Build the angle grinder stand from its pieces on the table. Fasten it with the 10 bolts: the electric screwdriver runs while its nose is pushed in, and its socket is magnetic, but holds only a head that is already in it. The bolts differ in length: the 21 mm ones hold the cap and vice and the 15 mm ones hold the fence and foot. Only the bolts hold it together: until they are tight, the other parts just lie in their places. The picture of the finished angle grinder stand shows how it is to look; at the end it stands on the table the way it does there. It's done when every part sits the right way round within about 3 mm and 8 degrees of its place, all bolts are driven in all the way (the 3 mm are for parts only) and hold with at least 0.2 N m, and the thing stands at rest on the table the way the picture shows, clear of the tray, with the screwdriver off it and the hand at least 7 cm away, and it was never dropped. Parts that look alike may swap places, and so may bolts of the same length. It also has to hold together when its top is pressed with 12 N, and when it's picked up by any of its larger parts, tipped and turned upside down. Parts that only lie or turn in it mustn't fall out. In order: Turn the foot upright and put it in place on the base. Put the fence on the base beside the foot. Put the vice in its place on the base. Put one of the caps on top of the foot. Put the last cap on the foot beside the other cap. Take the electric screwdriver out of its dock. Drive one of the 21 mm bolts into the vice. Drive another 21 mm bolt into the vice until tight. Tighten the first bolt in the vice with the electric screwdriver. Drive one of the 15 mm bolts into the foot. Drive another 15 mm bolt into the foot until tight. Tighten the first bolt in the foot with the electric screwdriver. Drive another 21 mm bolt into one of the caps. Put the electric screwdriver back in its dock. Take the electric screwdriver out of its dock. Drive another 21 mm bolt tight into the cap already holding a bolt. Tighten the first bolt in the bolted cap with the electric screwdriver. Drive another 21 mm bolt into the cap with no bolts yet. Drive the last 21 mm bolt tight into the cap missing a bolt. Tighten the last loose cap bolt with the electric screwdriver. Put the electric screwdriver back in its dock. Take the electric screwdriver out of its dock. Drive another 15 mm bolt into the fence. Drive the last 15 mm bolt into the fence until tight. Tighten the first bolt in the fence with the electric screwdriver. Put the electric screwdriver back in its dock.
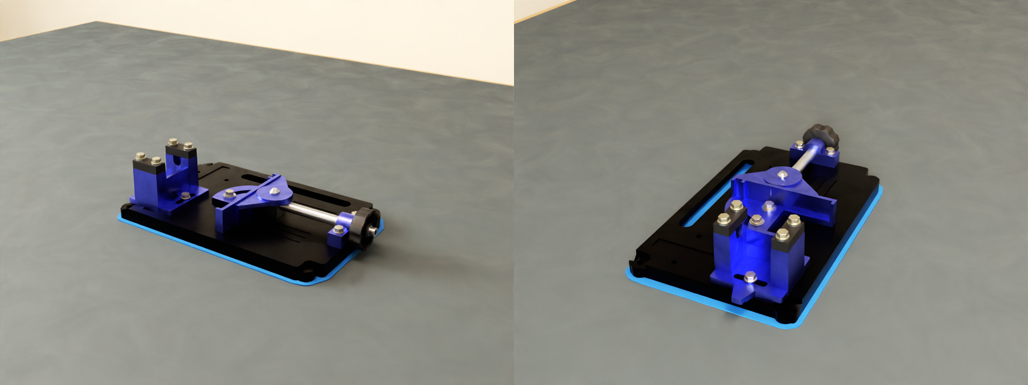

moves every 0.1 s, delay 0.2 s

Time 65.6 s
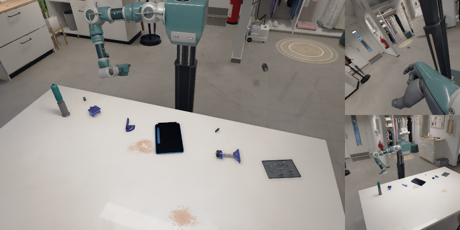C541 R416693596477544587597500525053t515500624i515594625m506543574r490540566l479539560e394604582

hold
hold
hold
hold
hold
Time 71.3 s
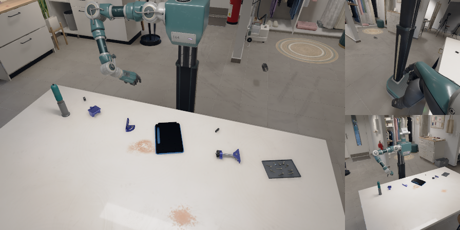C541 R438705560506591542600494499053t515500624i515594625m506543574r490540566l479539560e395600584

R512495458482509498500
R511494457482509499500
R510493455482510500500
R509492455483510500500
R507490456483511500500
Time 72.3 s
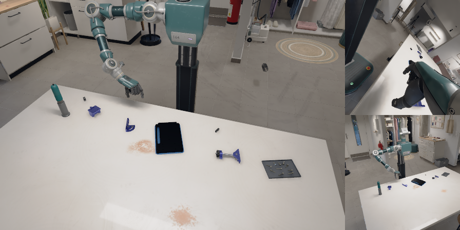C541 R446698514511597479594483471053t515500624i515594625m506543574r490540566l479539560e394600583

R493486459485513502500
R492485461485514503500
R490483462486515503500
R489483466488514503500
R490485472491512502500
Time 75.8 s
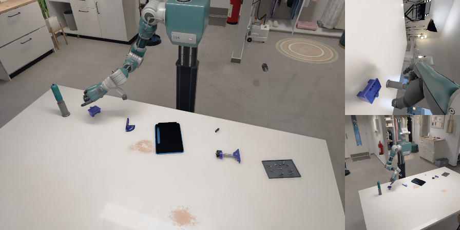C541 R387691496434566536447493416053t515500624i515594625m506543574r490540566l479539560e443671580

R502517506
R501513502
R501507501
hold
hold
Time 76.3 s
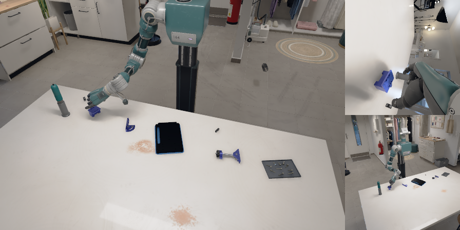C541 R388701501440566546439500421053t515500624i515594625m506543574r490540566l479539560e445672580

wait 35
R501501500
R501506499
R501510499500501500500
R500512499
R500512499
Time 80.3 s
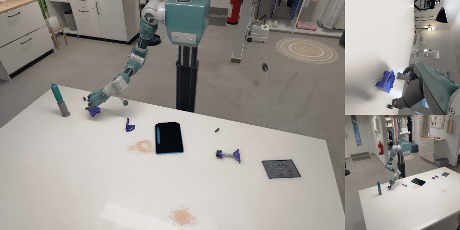C541 R388703501440566546439500421053t515500624i515594625m506543574r490540566l479539560e446672580

R500515500500500501500
R501516501
R501514501
R501509501
R501506501
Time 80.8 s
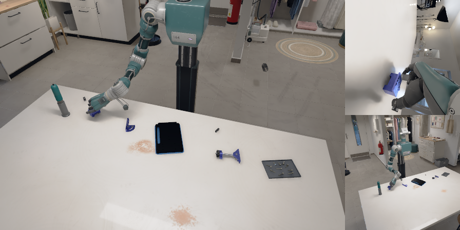C541 R388710501440565546439499421053t515500624i515594625m506543574r490540566l479539560e448673579

R501503500
hold
hold
hold
hold
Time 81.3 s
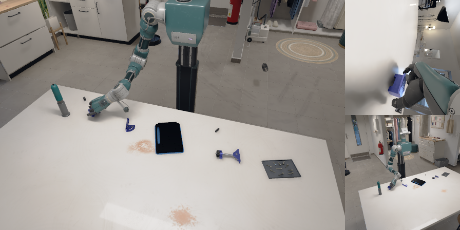C541 R387713501440565546439499421053t515500624i515594625m506543574r490540566l479539560e448673578

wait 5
Rt500501500i500497500
Rt500505500i500494500
Ri500494500
Rt500505500i500494500
Rt500504500i500494500
Rt500504500i500494500
Rt500504500i500494500
Rt500504500i500495500
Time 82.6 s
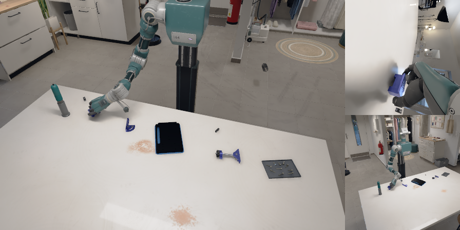C541 R387713501440565546439499421041t515507624i515584625m506543574r490540566l479539560e448673579

Rt500504500i500499500
Rt500499500
Rt501503500i501495500r500501499l500500499
Rt501508500i501490500m500500497r500500497l500500497
Rt500512499i501488499l501500497
Rm500500497r500500497
Rt500512499i501487498m500500497r500500497l501501497
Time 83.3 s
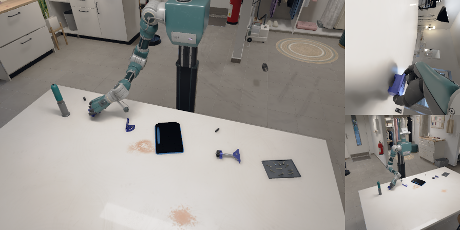C541 R387713501440565546439499421036t515511625i515579625m506544572r490540564l479539558e448673578

Rm500500497
Rm500500497r500500497l500500498
Rt501512499m500500497r500500497l500500498
Rm500500497l500500498
Rm500500497r499501498
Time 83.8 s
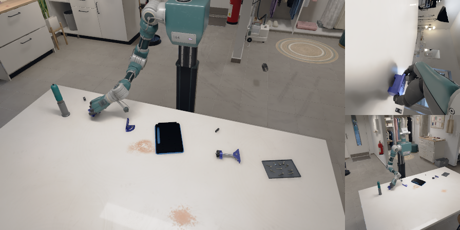C541 R387713501440565546439499421035t515511624i515578625m506544568r491540560l479540554e448673579

Rm500500497l500501498
R501499501499500499500m500501498r500501499
R501497502496500494500r500501499
R502494502491500488500m500501499r500501499l499501499
R504493501488500485500r500501499
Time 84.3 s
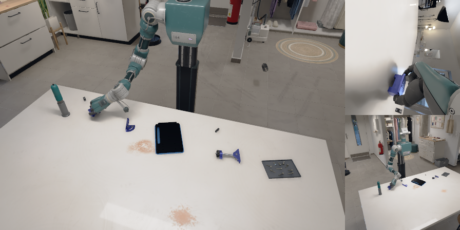C541 R387713501441566546439499421035t515511624i515578625m506544563r490541557l479541551e448673579

R507493499488500485500t500512499i501488499r500501499
R510495497488500485500r500501499
R512496495488500485500
R512498496490500488500e499498507
R511498496492500491500
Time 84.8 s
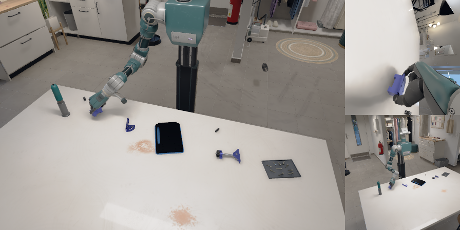C541 R391711500460587530439500421036t515511624i515578626m506545562r490543556l478542551e448672584

R509498497494500492500
R509499497494500492500
R508499497494500492500
R509499497494500492500
R509499497494500492500
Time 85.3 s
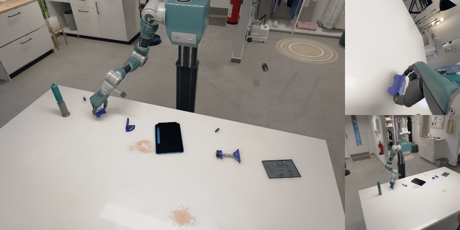C541 R396711497475595519439499421036t515511624i515578626m506545562r490543556l478542551e448671586

R509500497494500493500
R509500497494500493500
R509500497494500492500
R508500498494500492500
R508500498494500492500
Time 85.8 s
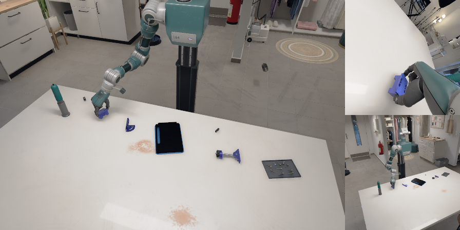C541 R400711495488599508439499421035t515511624i514578626m506545562r490543556l478542551e450671588

R510501498492500489500
R510501497489500486500
R508500498488500485500
R505498500488500485500
R502497502488500485500
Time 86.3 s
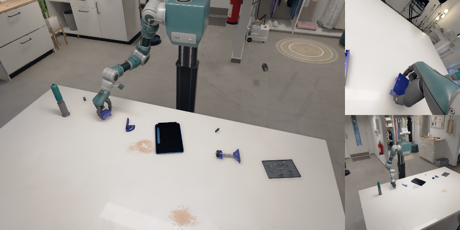C541 R405712493507600494438500421035t515511624i515578626m506545562r490543556l478542551e451670591

R498497504488500485500
R495498505488500485500
R494498505488500484500
R494499505488500484500
R493499506488500485500
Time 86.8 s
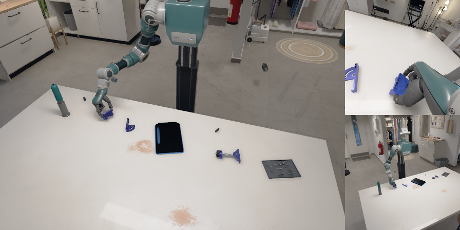C541 R406711494533591474439500421035t515511624i515578626m506545562r490543556l478542551e448667596

R493500506488500485500
R493500506488500485500
R492500507488500484500
R491501508488500484500
R491502508488500485500
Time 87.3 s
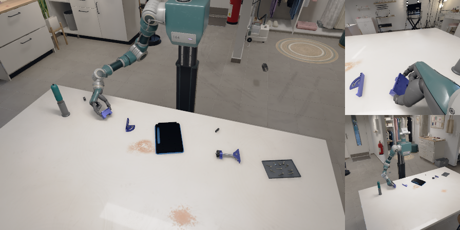C541 R402710496555572457439500421035t515511624i515578626m506545562r490543556l478542551e446667595

R491503508488501485500
R492504507488500485500
R493505506489500486500
R494504506i501488498
R495503505500500499500t498512499
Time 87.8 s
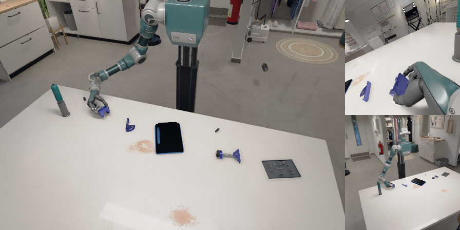C541 R398711499571544445439500421035t516511624i515578626m506545562r490543555l478542551e445670586

R496503505503500503500
R497504505504500504500t496512499
R497505505505500505500
R498505504505500505500
R499505504505500505500
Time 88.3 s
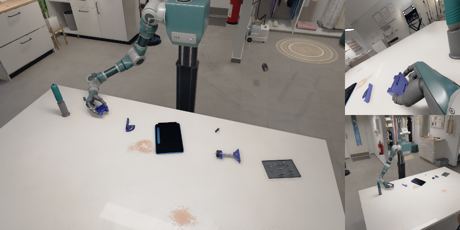C541 R396711501571542444438500421035t517511625i516578625m506545562r490543555l478542551e443669587

R498506504505500505500t496512499
R498506503505500506500
R498506503505500506500t498512499
R499506502505500505500
R499507501505500505500
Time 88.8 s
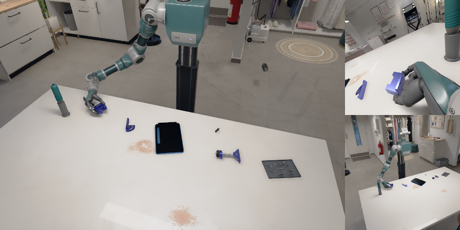C541 R393713503567552447438500421035t515511624i515578625m506545562r490543555l478542551e443668589

R501507500505499505500
R501506500504499505500
R502506500
R503505500502500502500i501489499
hold
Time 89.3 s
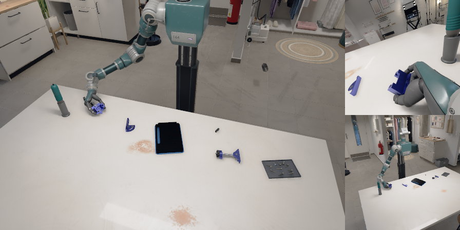C541 R392715504563560451439500421035t515511624i515578625m506545562r490543555l478542551e442667590

R502502500
R502502500
hold
R502503500
R502504501
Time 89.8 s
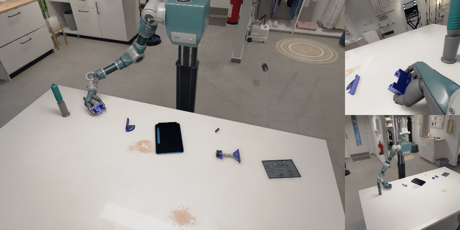C541 R392716504563561451439500421034t516512624i516577625m506545562r490543555l478542551e442667590

R501505501502500501500
R502505501
R502505501
R502506501
R502498500t501511499i500490499
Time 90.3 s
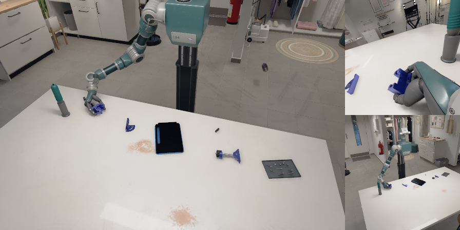C541 R392717504562561451438500421026t514517624i516571625m506545562r490543555l478542550e442667590

Rt501509499i500492499
Rt501509499i500492499
Rt501507499i501493499
R501499500t501506499i501493499
Rt500506499i501493499
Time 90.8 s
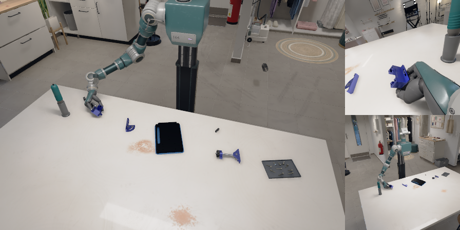C541 R392717504562562452439501421008t516529623i516560624m506545562r490543555l478542550e442667590

Rt500506499
Rt500504499i500496499
R502499501500500501500t500499500i500500499
R502498501t500497500i500502500
Rt500497500i500503500
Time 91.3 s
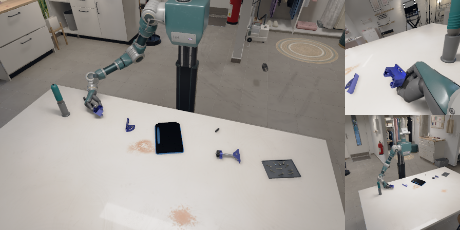C541 R392717504562562452439500421003t516533623i516557624m506545562r490543555l478542550e442667591

Rt500497500i500503500
Rt500495501i500506501m500500501r500500501l500500501
Rt499488501i499513501m500499505r500499505l500499504
Rt499489501i499514501m500499504l500499504
Ri499510501m500498508r500499505l500499504
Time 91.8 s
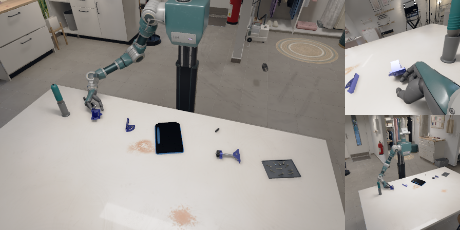C541 R392716505562562452439500421015t516525623i516566624m506544564r490542557l478541552e442667591

Rm500499507r500499505l500499504
Rt500498501i500502501m500500506r500499505l501499504
Ri500501500l501499503
hold
Rl500500501
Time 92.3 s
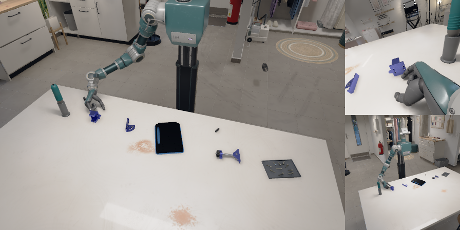C541 R392716505562562452439500421028t515517625i515576625m506543574r490541565l479539559e442667591

Rl500500501
hold
Rl500500501
hold
Rl499500501
hold
hold
hold
hold
hold
Rl501500499
hold
hold
hold
hold
hold
hold
hold
hold
hold
hold
Rl499500500
hold
hold
hold
hold
Rl501500500
hold
hold
hold
hold
hold
hold
hold
hold
Rl499500500
hold
hold
hold
Rl501500500
hold
hold
hold
hold
hold
hold
hold
hold
Rl499500500
hold
hold
hold
Rl501500500
hold
hold
hold
hold
hold
hold
hold
hold
hold
Rl499500500
hold
hold
hold
Rl501500500
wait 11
Rl499500501
hold
hold
hold
hold
hold
Rl501500500
hold
Rl501500499
hold
hold
hold
hold
hold
hold
hold
hold
hold
Rl499500500
R501495500
R501487500
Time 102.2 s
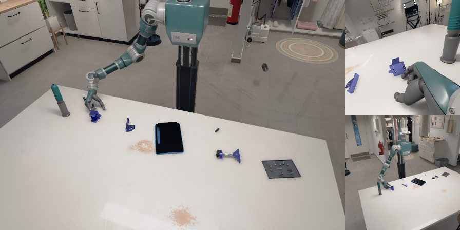C541 R392716505562562452439500421028t515517625i515576625m506543574r490541566l479539559e442667591

R499476499500501500500
R496468498499503501500l501500500
R489462494498507503500
R482460488496511505500
R477459481494515506500i500501500
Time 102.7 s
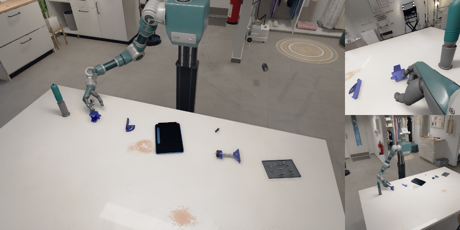C541 R390704503558563448435498424028t515517625i515576625m506543574r490541566l479539559e442665595

R475461476493517507500
R475461475493517507500
R476462475493517506500
R477462475493518506500
R478463475493518506500
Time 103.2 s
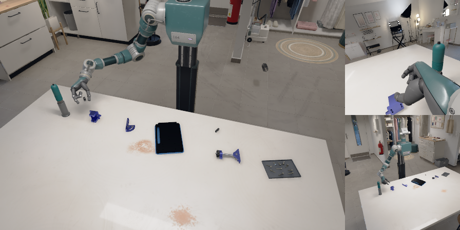C541 R376684492534561429418483446028t515517625i515577625m506543574r490541566l479539559e442666592

R479463476493518506500
R480464477493519506500
R482470481496517507500
R484479486501515509500
R486487490506512511500
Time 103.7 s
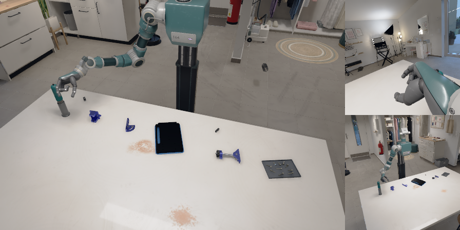C541 R364666479504555416408469476028t515517625i515577625m506543574r490541566l479539559e444672578

R489491492510509512500
R494494492513506513500
R500497489514503513500
R503499487515501513500
R503498486516500513500
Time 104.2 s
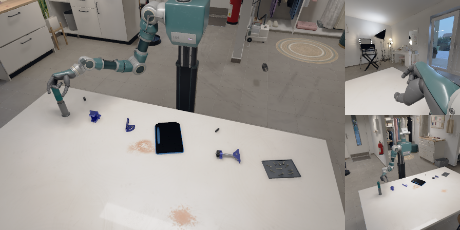C541 R358663475480566428413454482028t515517625i515577625m506543574r490541566l479539559e446674565

R503497487516500512500
R502495487516500513500
R501494487515501513500
R500493488515501513500
R500492488515501513500
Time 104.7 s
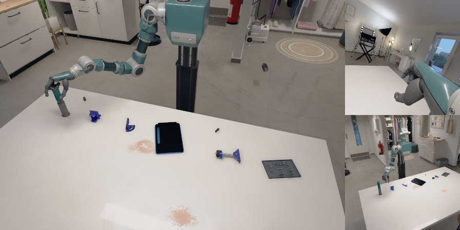C541 R357662468463577448425442468028t515517625i515577625m506543574r490541566l479539559e444673557

R500491488515501514500
R500490488514502515500
R499489488513502515500
R499488488513501515500
R499486488513501515500
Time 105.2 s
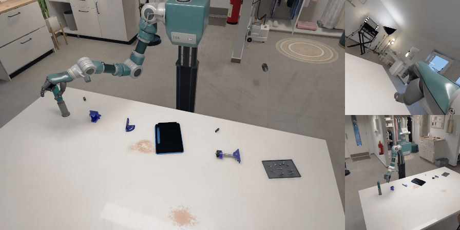C541 R356658463443576469439436454028t515517625i515577625m506543574r490541566l479539559e442672550

R499490493514503512500
R498498501514507508500
R497503509514511505500
R496504514514514503500
R498505515511515500500
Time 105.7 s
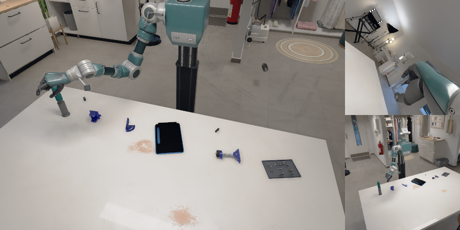C541 R354655462429570493445438443028t515517625i515577625m506543574r490541566l479539559e441670544

R503509513507516495500
R508515512505517492500
R511516511504517491500
R514517511503517490500e506496482
R516517512503517490500e499495488
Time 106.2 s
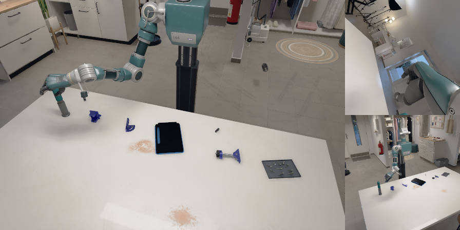C541 R355661469437575522426451453028t515517625i515577625m506543574r490541566l479539559e446669534

R517517512503518490500
R519517513504517490500e498494489
R522518512503517489500e498495490
R523519514504517489500e506496487
R526521512504517489500
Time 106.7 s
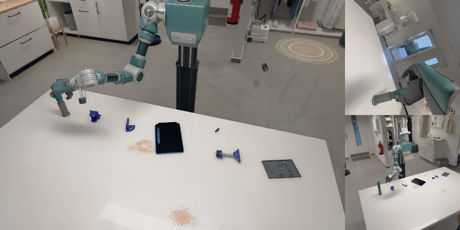C541 R365670476461582541408468476028t515517625i515577625m506543574r490541566l479539559e446667529

R528521510504516489500
R529521510504516489500
R529521511503517489500
R529522512503516489500
R527522512504514490500
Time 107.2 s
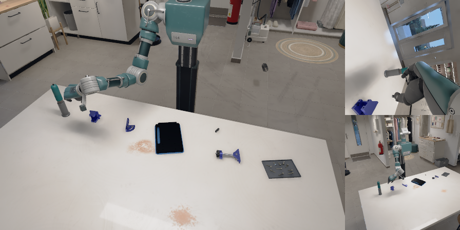C541 R379681482491584553401487503028t515517625i515577625m506543574r490541566l479539559e454666521

R523521511503511492500
R516519508502509494500
R510518504
R505516501501502499500
R503512501
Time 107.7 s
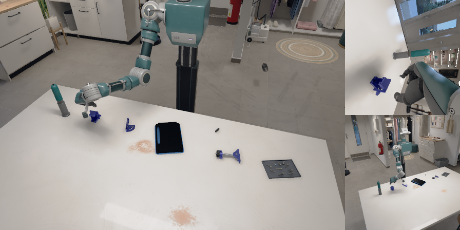C541 R389692486511582557402499521028t515517625i515577625m506543574r490541566l479539559e458666519

R501505501500500500500
hold
R501499500
hold
hold
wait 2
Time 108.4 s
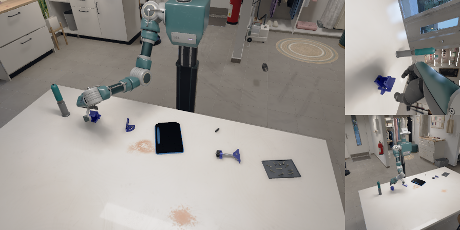C541 R390695486511581557402499521028t515517625i515577625m506543574r490541566l479539559e458666520

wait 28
R501500501
R500504500
R499509498
R498511498499499500500
R498512498
R500514500
R501515500
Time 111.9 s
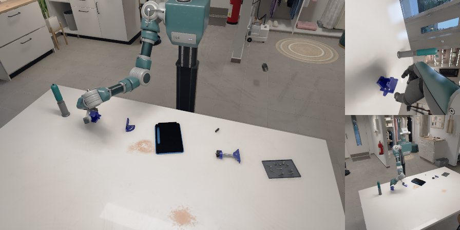C541 R389699485511582557402499520028t515517625i515577625m506543574r490541566l479539559e458666520

R502514501
R502510501
R501506501
R500503500
hold
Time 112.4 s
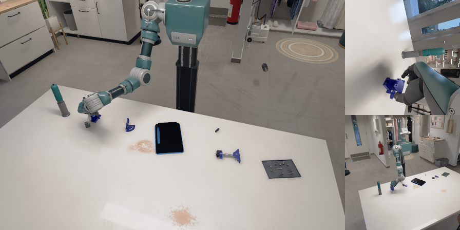C541 R389706485511582556402499520028t515517625i515577625m506543574r490541566l479539559e458666520

R501500501
hold
hold
hold
hold
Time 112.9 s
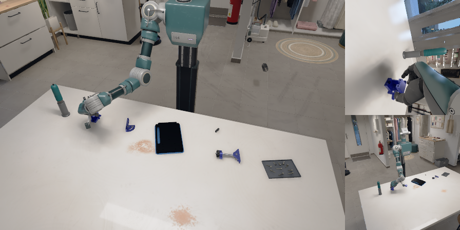C541 R389707485511582556402499520028t515517625i515577625m506543574r490541566l479539559e458666520

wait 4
Rt500503500i500499500
Rt500506500i500495500
hold
Rt500506499i500495500
Rt500505500i500496500
Rt500504500i500495500
Rt500504500i500495500
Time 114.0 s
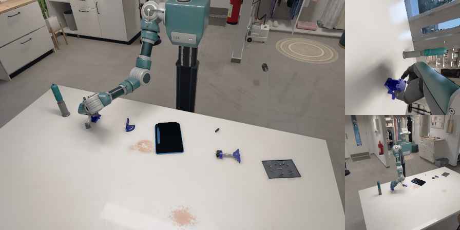C541 R389707485511582556402499520018t515524624i515571625m506543574r490541566l479539559e458666520

Rt500505500i500495500
Rt500501500i500495500
Rt500504499i500496499
Rt501509497i501492497m500500498r500500498l500500498
Rt502516495i502488496m500500497r500500497
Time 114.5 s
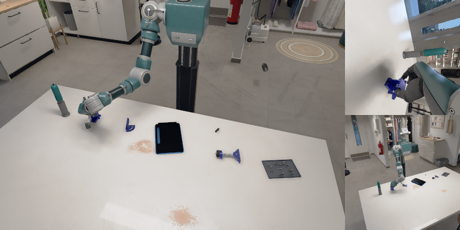C541 R389707485511582556402499520014t515526625i515567626m506543574r490541566l479539559e458666520

Rt501515496i502487497m500500497l501500497
Ri502487497m500500497r500500497
Rm500500497r500500497l501500497
Rt501513497m500500497
Rm500500497r500500497l500500498
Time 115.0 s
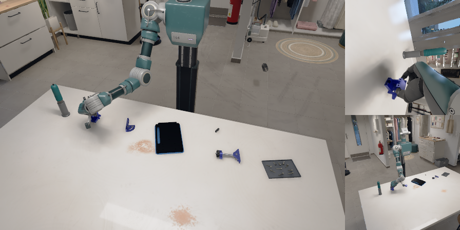C541 R389707485511582556402499520011t515529624i516567625m506543569r490541561l480539556e458666520

Rm500500497l500500498
Rm500500497r500501497
Rm500500497l500501498
Rm500501498
Rr499501499
Rm500501499l500501499
